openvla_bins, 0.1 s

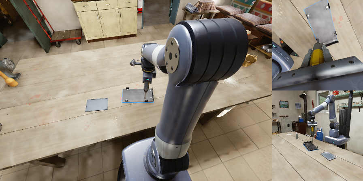R 59 -34 682, -1 62 78, 8 -78 62, 31. Base. Camera 689, 0 -62 -78

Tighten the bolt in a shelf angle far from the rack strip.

113 127 127 128 128 128 1 128 128 128
